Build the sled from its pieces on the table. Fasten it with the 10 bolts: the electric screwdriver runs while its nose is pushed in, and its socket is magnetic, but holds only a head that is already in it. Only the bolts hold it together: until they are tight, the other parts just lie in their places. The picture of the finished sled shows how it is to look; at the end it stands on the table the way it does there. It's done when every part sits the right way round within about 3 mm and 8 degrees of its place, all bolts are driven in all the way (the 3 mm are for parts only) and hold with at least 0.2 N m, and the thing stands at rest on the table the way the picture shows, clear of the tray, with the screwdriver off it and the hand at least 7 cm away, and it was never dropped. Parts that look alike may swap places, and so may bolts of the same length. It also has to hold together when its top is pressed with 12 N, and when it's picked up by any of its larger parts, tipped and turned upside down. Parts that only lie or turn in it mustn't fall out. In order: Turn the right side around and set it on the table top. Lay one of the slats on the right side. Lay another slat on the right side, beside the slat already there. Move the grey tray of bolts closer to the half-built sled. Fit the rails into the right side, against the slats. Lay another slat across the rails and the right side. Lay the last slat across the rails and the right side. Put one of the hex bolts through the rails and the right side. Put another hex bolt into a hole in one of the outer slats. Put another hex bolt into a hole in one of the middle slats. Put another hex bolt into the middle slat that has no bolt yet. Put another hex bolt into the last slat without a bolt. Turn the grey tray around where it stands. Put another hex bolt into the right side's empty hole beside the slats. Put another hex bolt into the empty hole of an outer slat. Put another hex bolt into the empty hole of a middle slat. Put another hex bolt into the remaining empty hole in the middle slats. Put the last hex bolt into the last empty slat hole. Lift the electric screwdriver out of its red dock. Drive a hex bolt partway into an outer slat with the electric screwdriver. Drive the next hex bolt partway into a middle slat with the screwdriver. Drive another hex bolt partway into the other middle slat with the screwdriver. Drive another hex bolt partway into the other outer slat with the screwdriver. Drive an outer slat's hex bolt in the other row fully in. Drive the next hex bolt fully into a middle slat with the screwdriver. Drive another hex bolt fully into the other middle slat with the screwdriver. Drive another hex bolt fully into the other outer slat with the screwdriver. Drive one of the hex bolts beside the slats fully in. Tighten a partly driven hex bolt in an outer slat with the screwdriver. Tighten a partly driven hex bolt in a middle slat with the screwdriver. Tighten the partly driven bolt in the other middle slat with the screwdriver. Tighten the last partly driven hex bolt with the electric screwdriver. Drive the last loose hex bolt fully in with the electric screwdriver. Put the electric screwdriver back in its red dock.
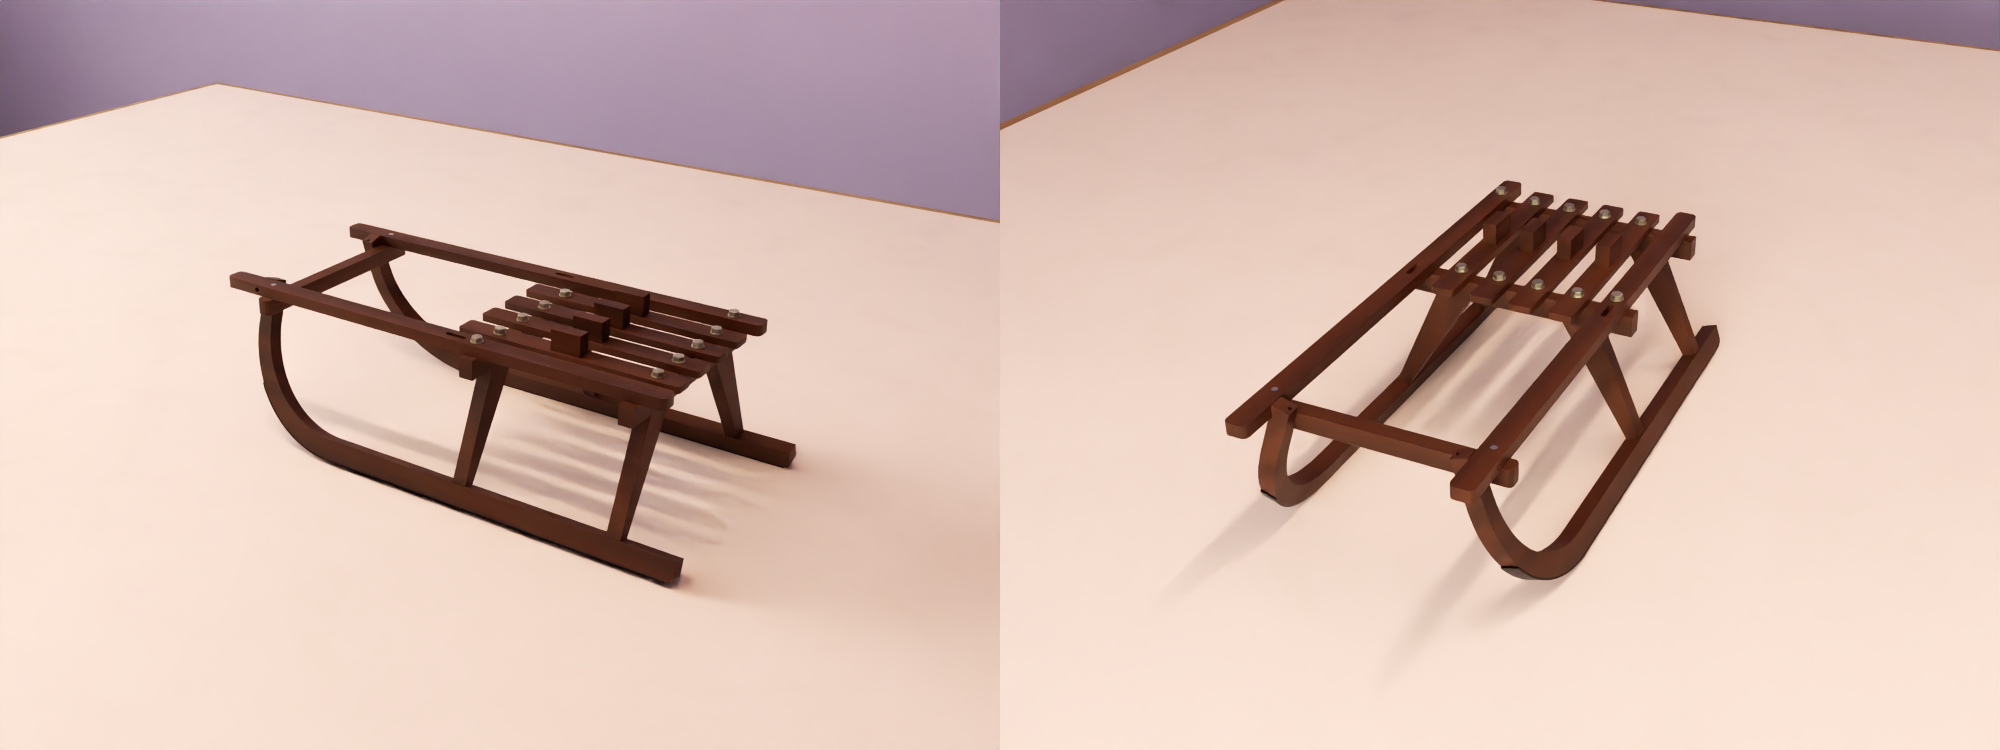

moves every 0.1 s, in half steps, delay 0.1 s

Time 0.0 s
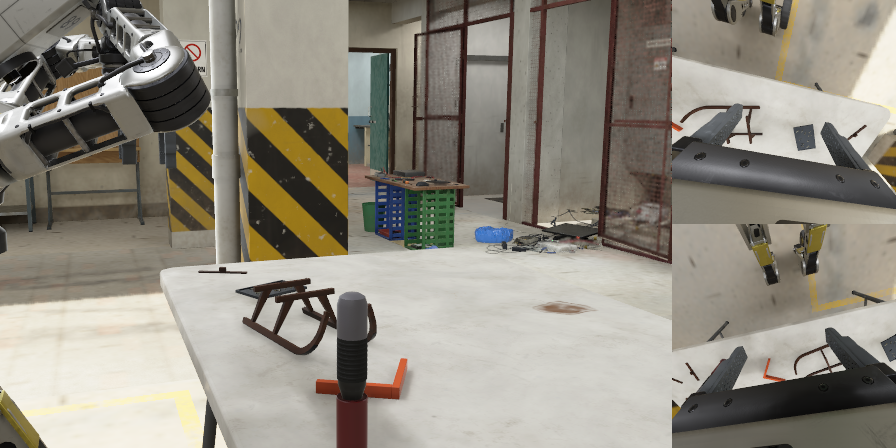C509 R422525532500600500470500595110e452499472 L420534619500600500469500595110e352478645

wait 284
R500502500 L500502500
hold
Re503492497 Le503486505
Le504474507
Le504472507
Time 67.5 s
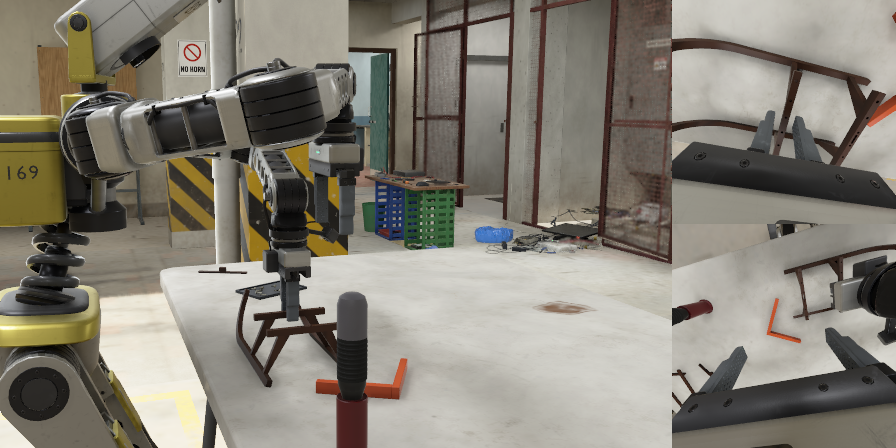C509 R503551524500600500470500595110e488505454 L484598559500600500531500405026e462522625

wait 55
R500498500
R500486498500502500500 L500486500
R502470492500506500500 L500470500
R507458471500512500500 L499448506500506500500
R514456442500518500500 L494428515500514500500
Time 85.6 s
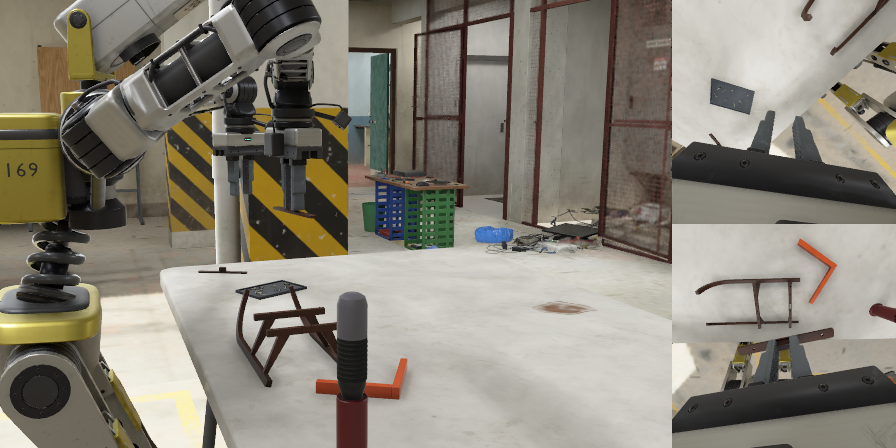C509 R487548542500600499548499412017e486477470 L455551631500600500433500426026e399507674

R493602529502516500500
R495604521502516499500e528534546
R497602514502514499500
R498592508502512500500
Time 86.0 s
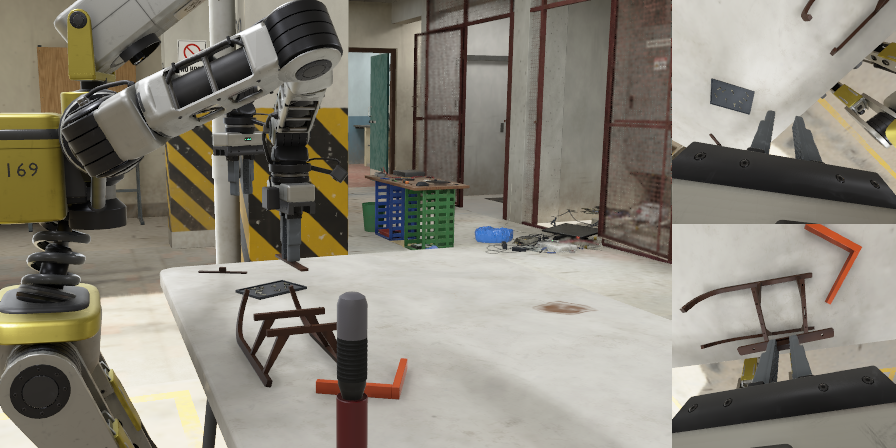C509 R485571547500600500537500407017e493484481 L456550631500600500433500426026e399507674

R499578506500510500500
R499560504500506498500
R498544500
R500532500e505512512
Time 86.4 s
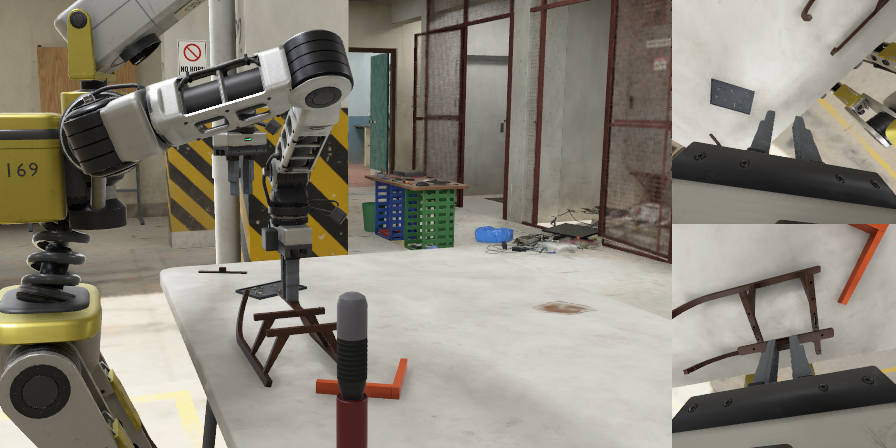C509 R485588548500600500531500405017e497494489 L456550631500600500433500426026e399507674

R500524500500502500500
R500512500
R500504500
hold
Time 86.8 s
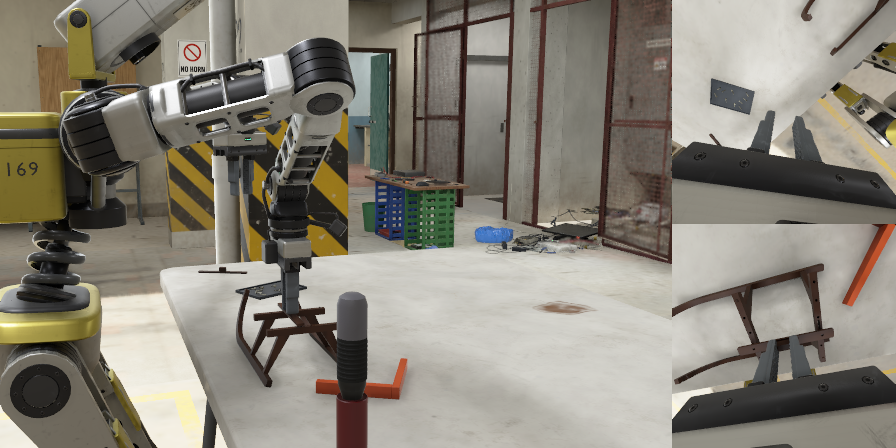C509 R485591548500600500530500405017e498495490 L456550631500600500433500426026e399507674

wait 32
R500502500
R500506500500498500500
R500506500
R500504500
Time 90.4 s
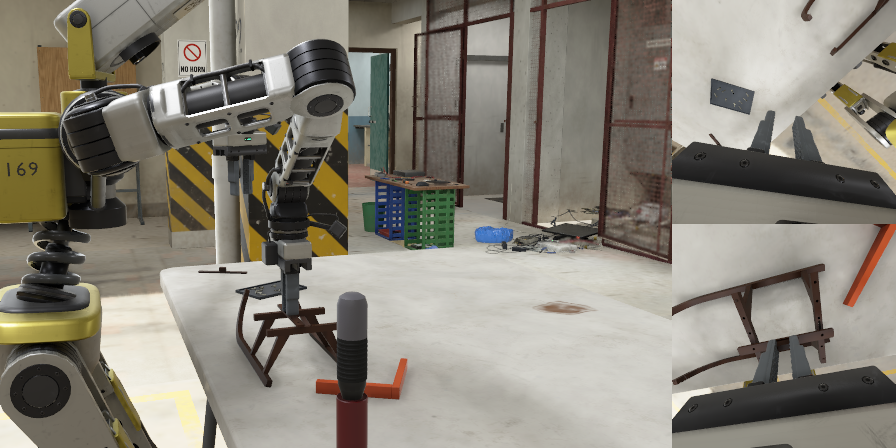C509 R485592548500600500531500405017e498495490 L456550631500600500433500426026e399507674

hold
R502502500
hold
R500502500
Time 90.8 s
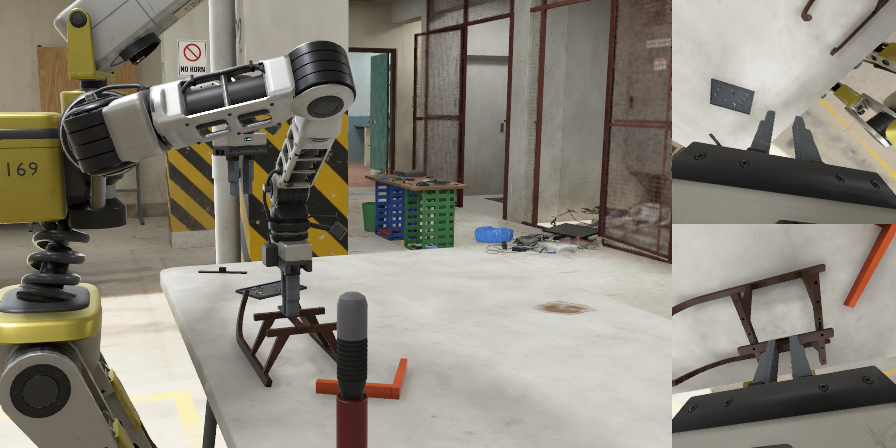C509 R485592548500600500531500405017e498496491 L456550631500600500433500426026e399507674

hold
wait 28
R500498500
hold
hold
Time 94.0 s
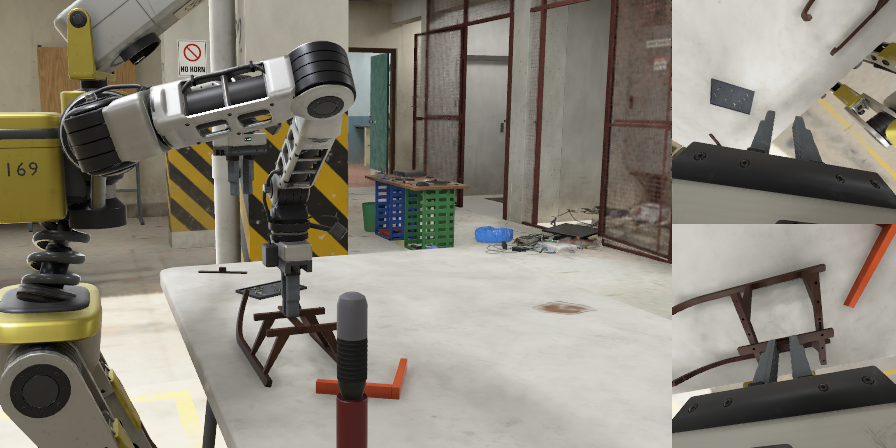C509 R485592548500600500531500405017e498496491 L456550631500600500433500426026e399507674

R498500500502500500500
hold
hold
R500502500
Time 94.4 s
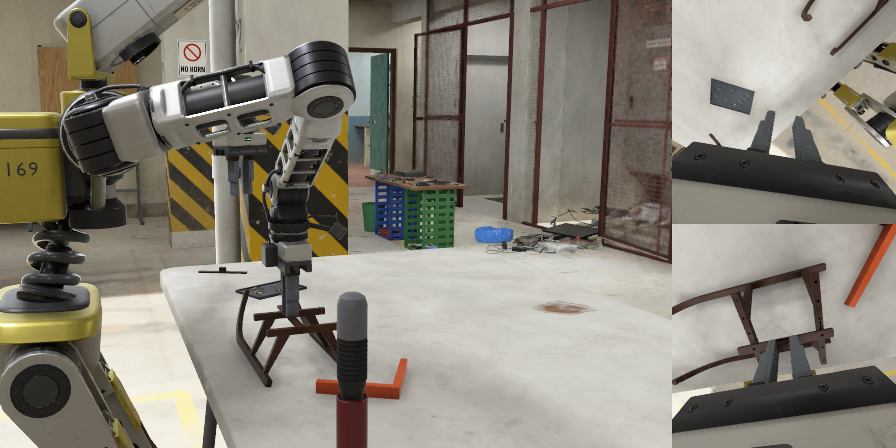C509 R485592548500600501531501405017e498496490 L456550631500600500433500426026e399507674

hold
hold
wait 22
R500502500500500500515
R500502500500500500509
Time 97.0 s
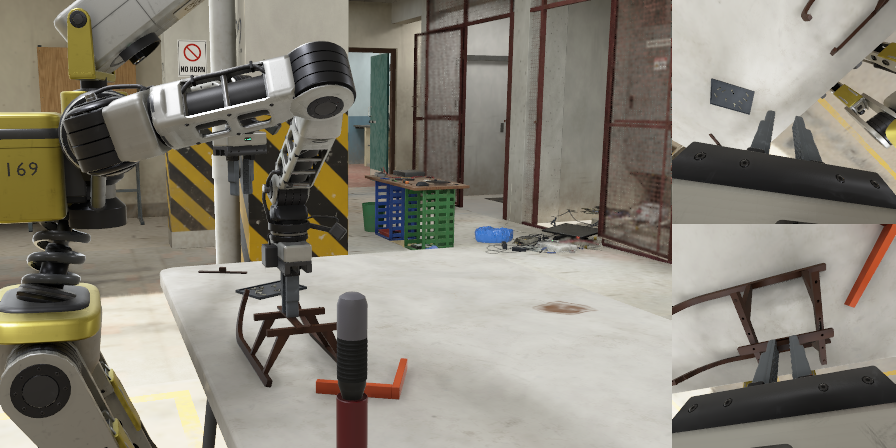C509 R485593548500600501531501405017e498496490 L456550631500600500433500426026e399507674

hold
hold
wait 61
R500492500 L500492500
R500476500 L499478504501504502500
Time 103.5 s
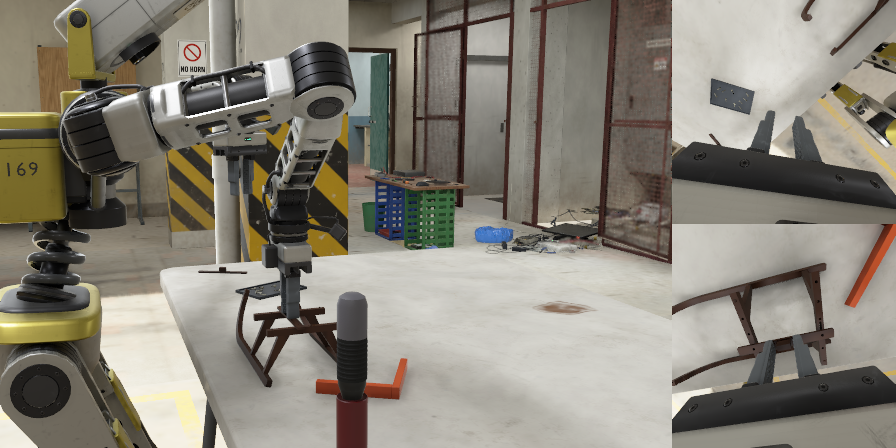C509 R485593548500600501531501405026e498496490 L456550631500600500433500426026e399507674

R503458497500496500500 L493472521501508502500
R506440491500488500500 L485480552503512503500
R513426483500480500500 L477498575503516503500
R522424470498472500500 L475522584505520503500
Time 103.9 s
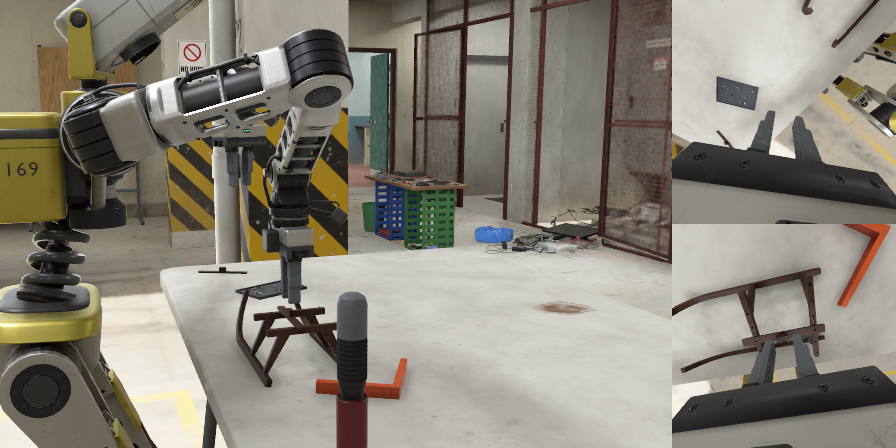C509 R486584547500600501535501406026e497491486 L454546636499600501429500430026e396507674

R530428462498466500500 L476538587505522505500
R530434460500464502500 L476546587507524506500
R529438460500466502500e473482444 L477548585507524504500
R529438460498466500500 L475548583507524504500
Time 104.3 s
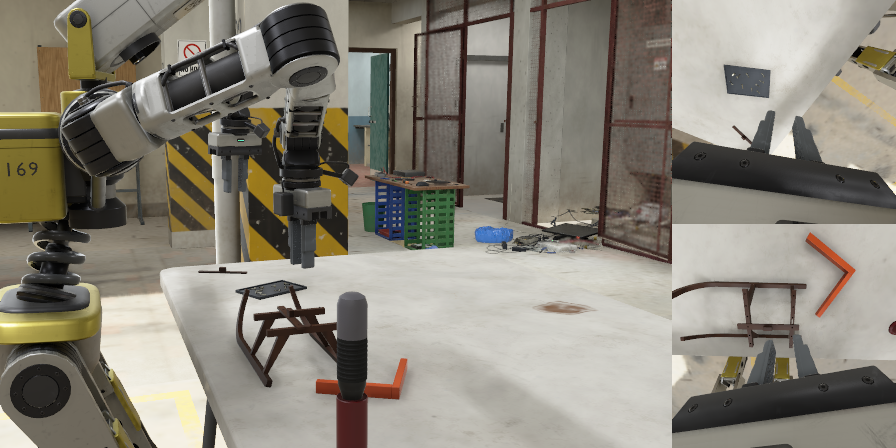C509 R491568540500600501556501417026e491486472 L449553655496600505418499443026e383511674

R531438458498466500500 L475548584507526504500
R533438459498466500500 L475548584510528502500
R532446461500470500500 L475548584510528502500
R529462464500476500500 L475546584510528502500
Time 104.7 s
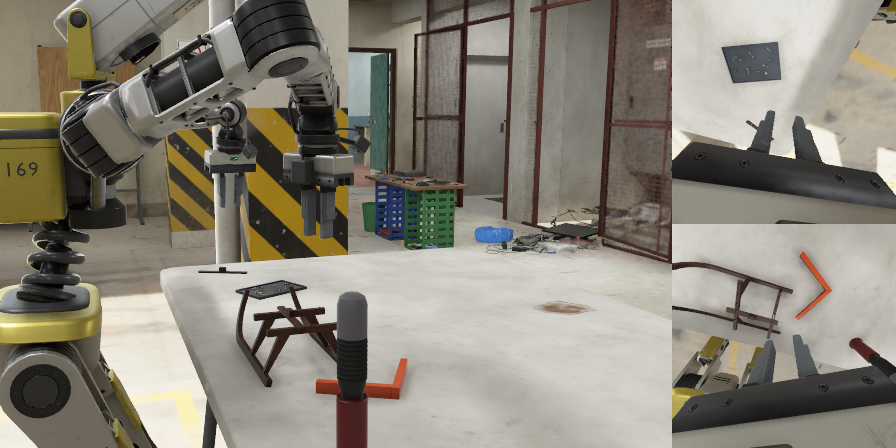C509 R498554530500600500576500435026e485484461 L443564674495599511408500460026e374514672

R522486470498482500500 L475546584510526502500
R512506484498490500500 L477548585508526502500
R505514495500494500500 L477548585508526502503
R502510500500498500500 L475548584508526500500
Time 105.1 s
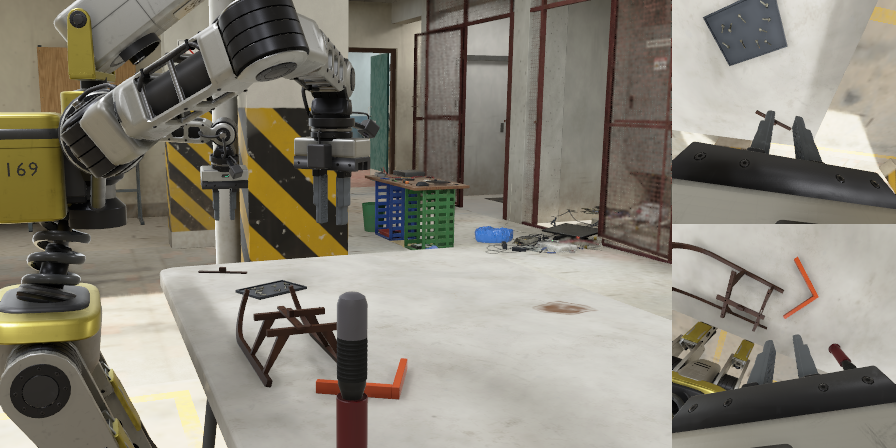C509 R503549524500600500584500446026e483485455 L437574693496598519402500479026e369514671

L475548583508524500500e490508498
Re499496504 L476552581508524500500
L481558576508522500500
L486560566506518499500
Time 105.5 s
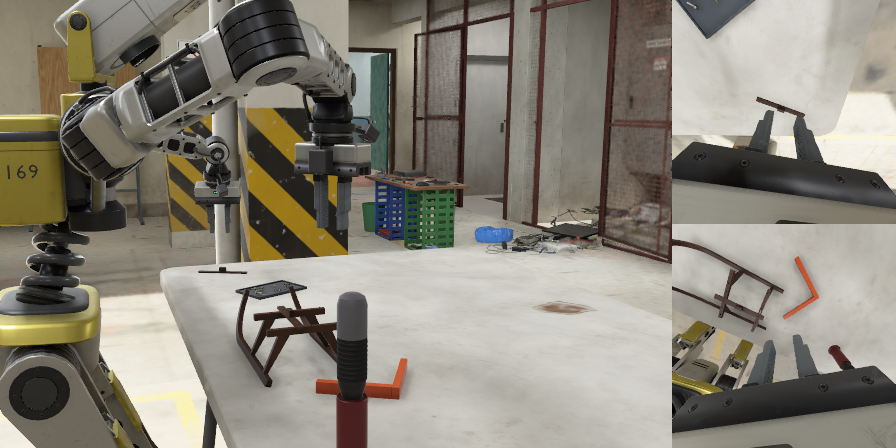C509 R503551524500600500584500446026e483486456 L432586711499597525400500498029e367515670

L491560553504516499500
L497554536505512497500
L499544522504508499500
L501532511
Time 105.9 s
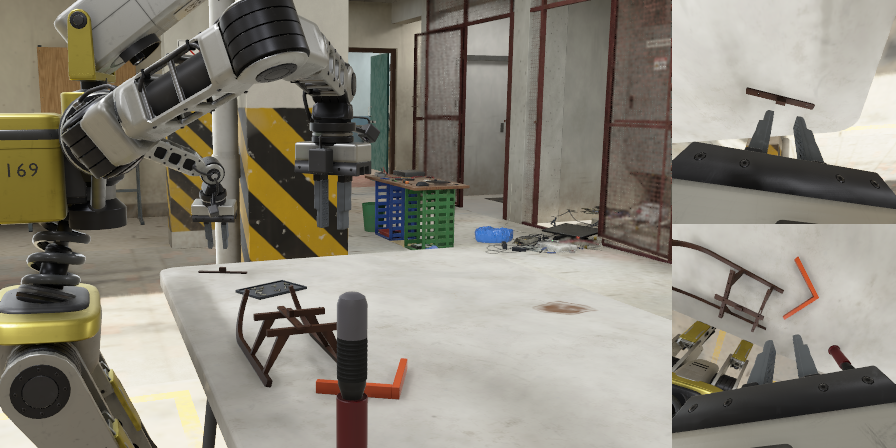C509 R503551524500600500584500446026e483485456 L429599724503596529401500510029e372516672

L505520505
hold
hold
L500500500
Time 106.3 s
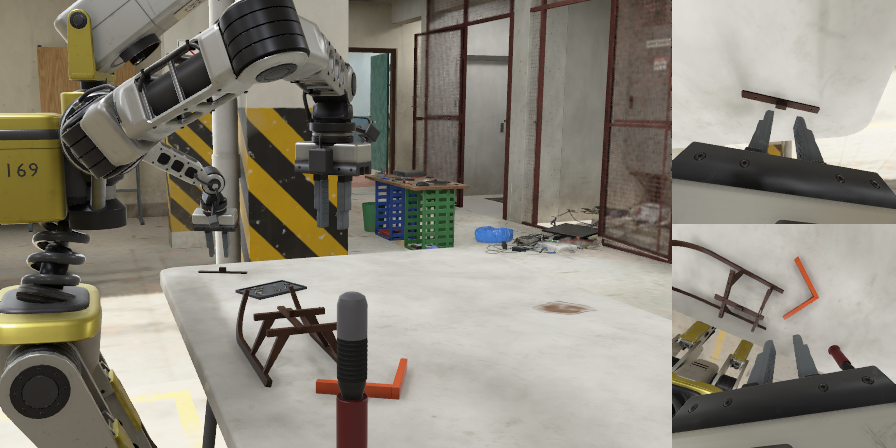C509 R503551524500600500584500446026e483485456 L429603725503596529401500512029e375517672

hold
hold
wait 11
L502508500
L505520503
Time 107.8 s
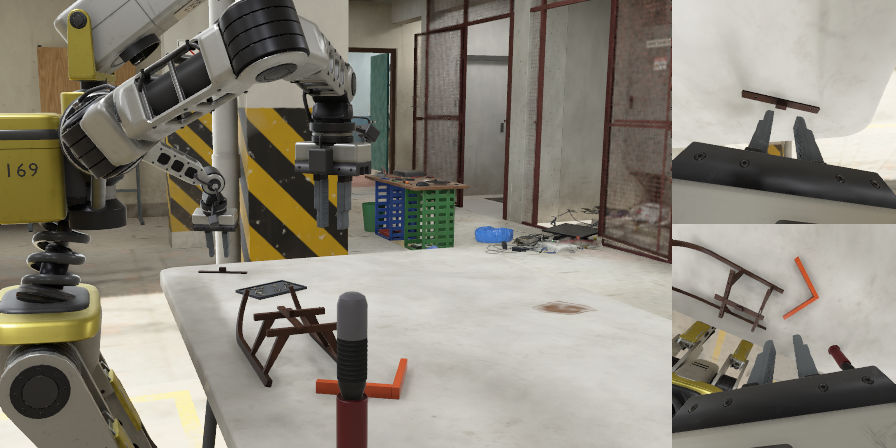C509 R503551524500600500584500446026e483485456 L429604725503596529401500512029e376517672

L505528505
L505528505500502500500
L505526505
L502522507
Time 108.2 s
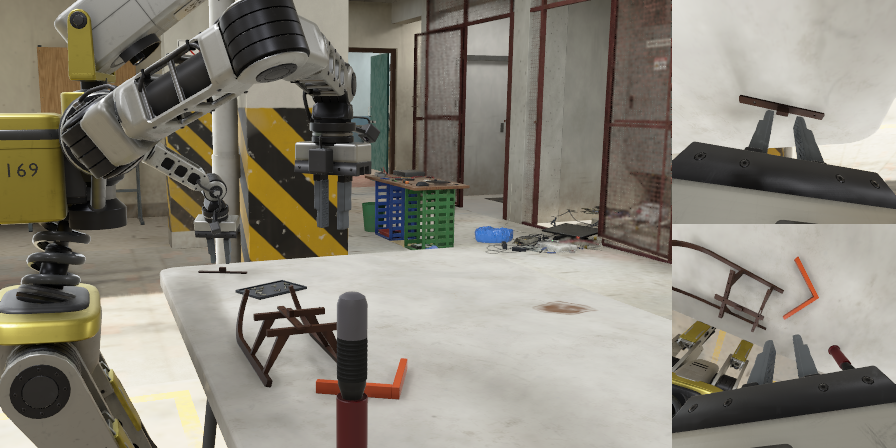C509 R503551524500600500584500446026e483485456 L431609727504596529401500513029e380519673

L501518506
L501516504
L501512502
hold
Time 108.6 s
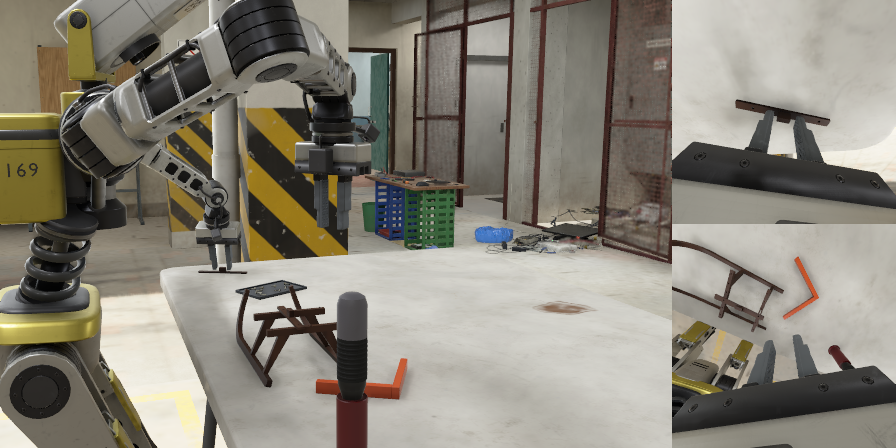C509 R503551524500600500584500446026e483485456 L431613728504596529401500512029e383521673

hold
L500498500500500500471
hold
hold
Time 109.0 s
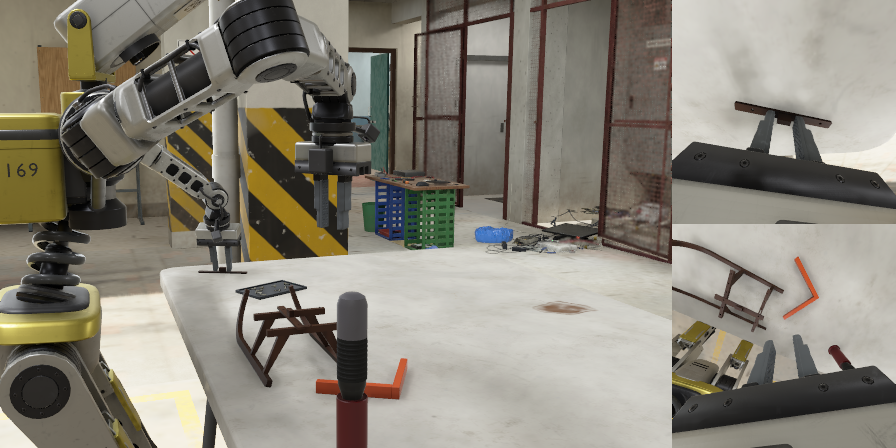C509 R503551524500600500584500446026e483485456 L431614728504596529401500512017e383521673

hold
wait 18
L500496500
L500480500
L501460494500496500500
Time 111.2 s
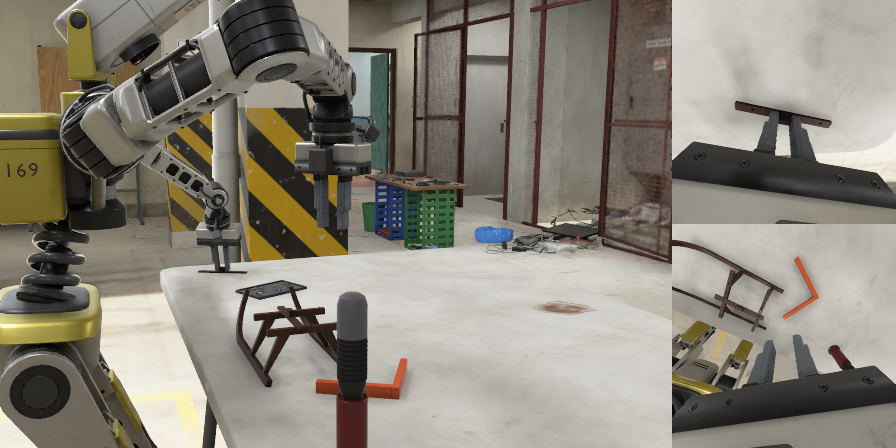C509 R503551524500600500584500446026e483485456 L431613728504596529401500512017e382521673

L509442473500490500500
L517438449500482500500
L525448426500478500500
L530462413500476500500
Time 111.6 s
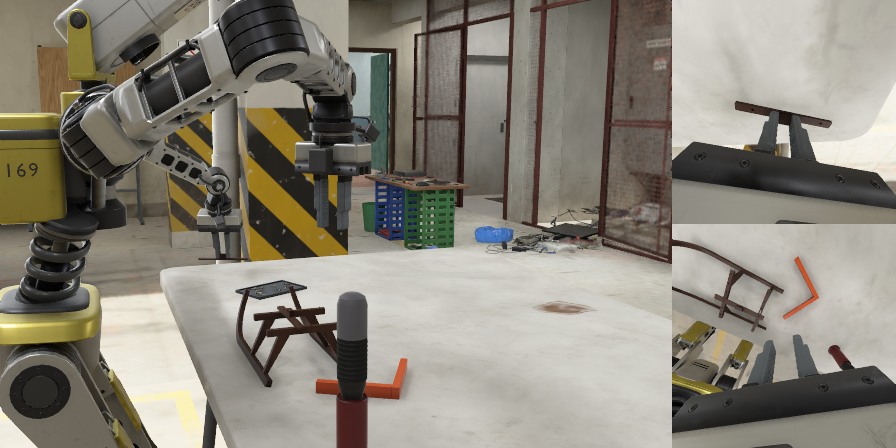C509 R503551524500600500584500446026e483485456 L433602722502596530400500505017e376517673

L532474405500474500500
L530482402498472500500
L530484402498470501500
L532486405498470501500
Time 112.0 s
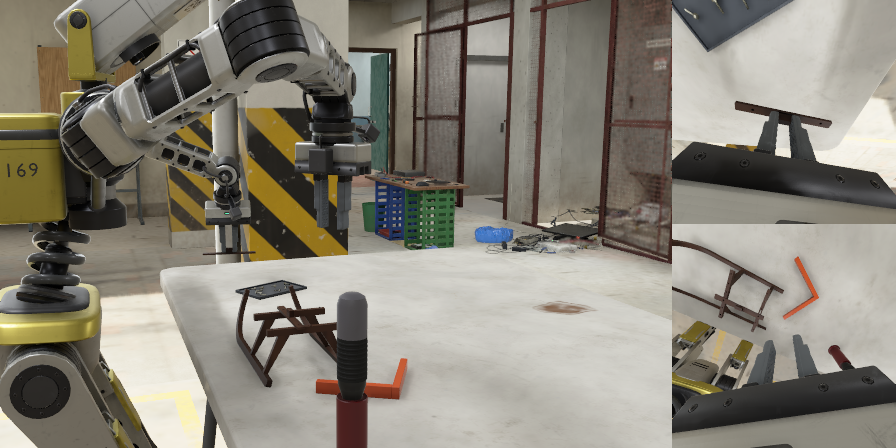C509 R503551524500600500584500446026e483485456 L439595701496595529401500485017e375516672

L532488403500470500500
L533488401500468500500
L533488401498466500500e559504504
Re500500500 L532488403498466500500
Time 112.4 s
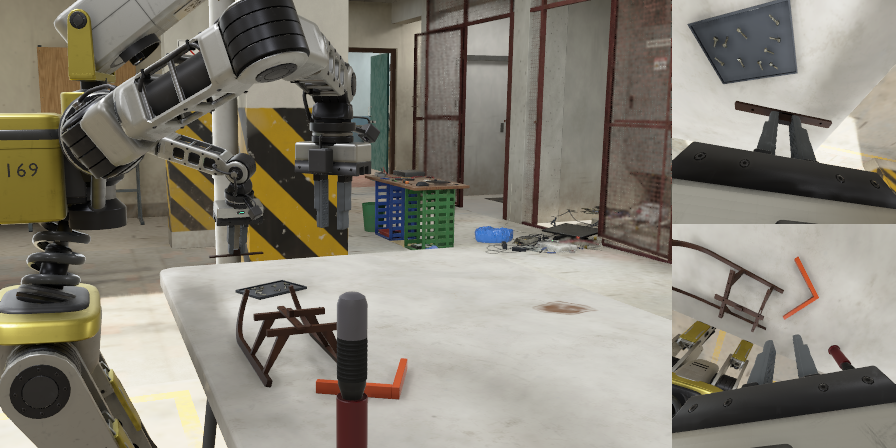C509 R503551524500600500584500446026e483485456 L447592680489595528407500463017e384518674

L532490403500464500500e572506499
L533490401500464500500
L535486399500464500500
L533488399498464500500
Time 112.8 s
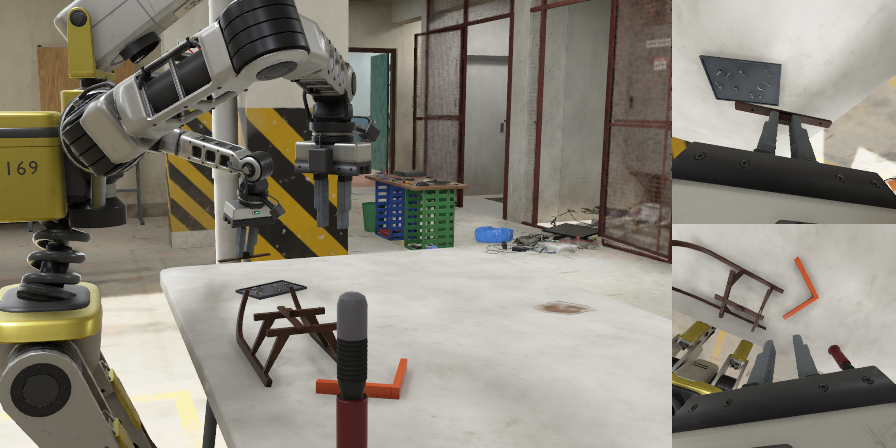C509 R503551524500600500584500446026e483485456 L454589658482596524420500440017e400520674

L533486399498464500500e583506479
L531486399500464500500
L531486399500462500500
L531488399498462500500
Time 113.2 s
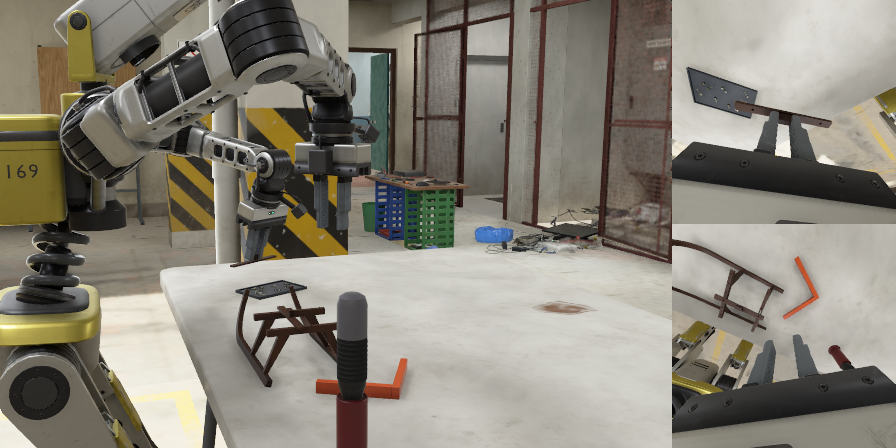C509 R503551524500600500584500446026e483486456 L461586636476595518440500420017e418522669

L531488399500464500500
L531488399500464500500
L533488399498464500500
L533488399498466500500
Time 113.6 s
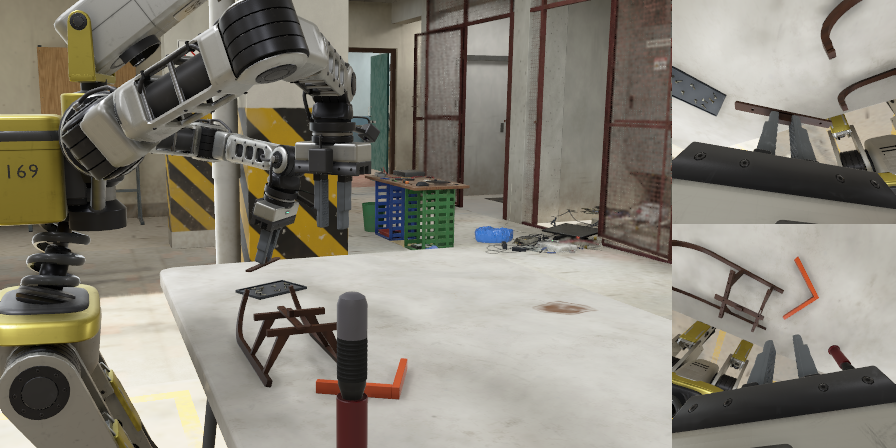C509 R503551524500600500584500446026e483486456 L468583613472595511464500407017e435524660

L535486401500466500500
L535486401500466498500
L535488401500468498500e553496435
L533490401500470500500
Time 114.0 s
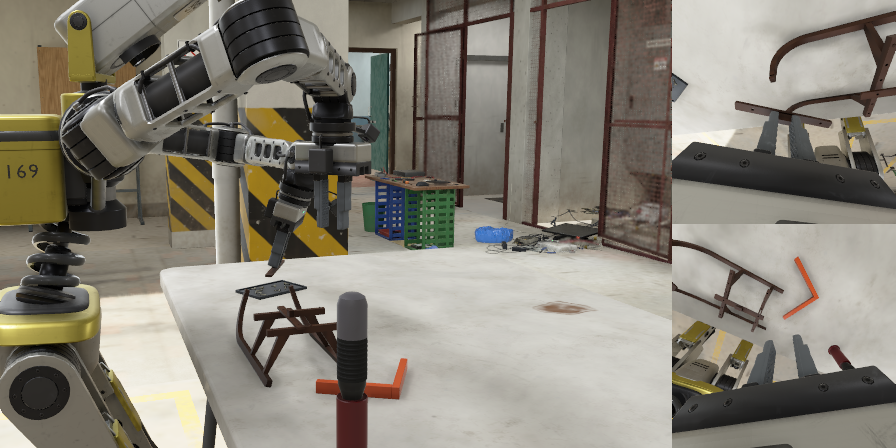C509 R503551524500600500584500446026e483486456 L476580591470595503490500401017e449526647

L533490401498470500500
L533494401499472498500
L531500400500474498500
L530508404500476500500
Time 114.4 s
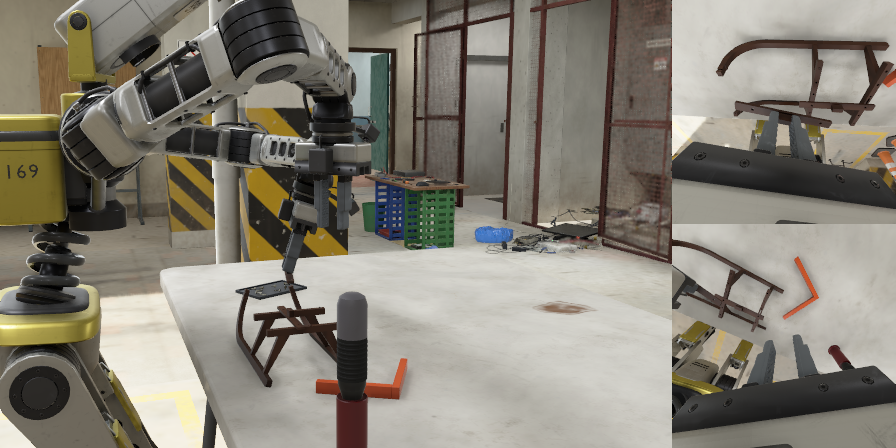C509 R503551524500600500584500446026e483486456 L483578569470595496512500401017e459526630

L526522420498480500500
L520534443499484498500
L512538470500488498500
L503538488500494500500
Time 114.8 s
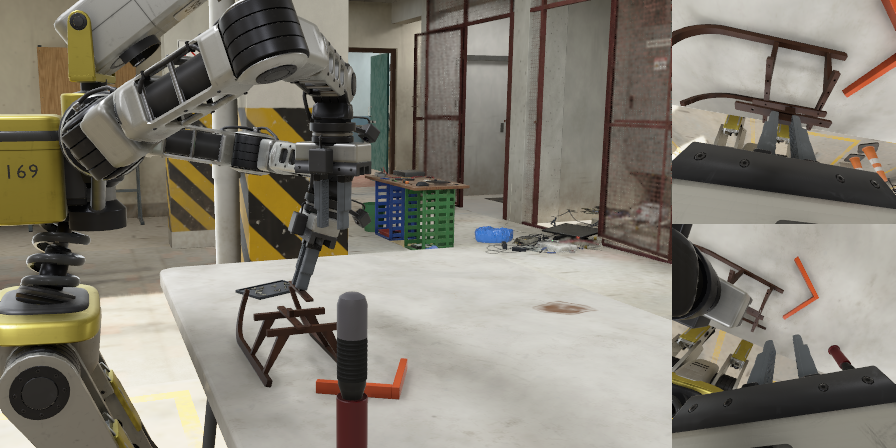C509 R503551524500600500584500446026e483486456 L489583551471595492528500404017e464528615

L500532498
L500524500
L500514500
hold
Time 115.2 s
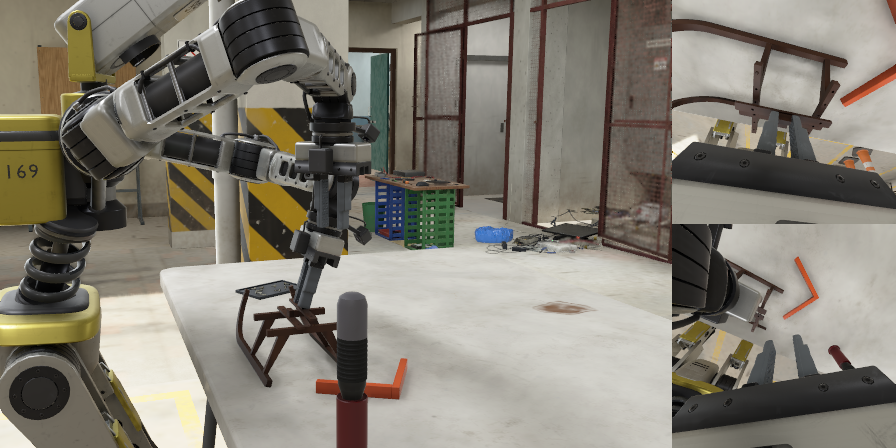C509 R503551524500600500584500446026e483486456 L489590549471595491531500405017e463531613

hold
hold
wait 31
L500500500500498498500
L500504502500496490500
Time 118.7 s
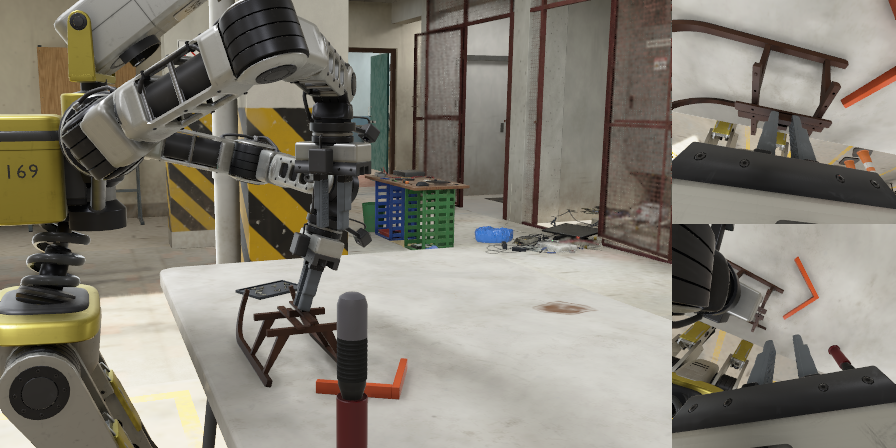C509 R503551524500600500584500446026e483486456 L489590549472595491531500405017e463532613

L499508504499496485500
L500508502
L498508500
L500506500
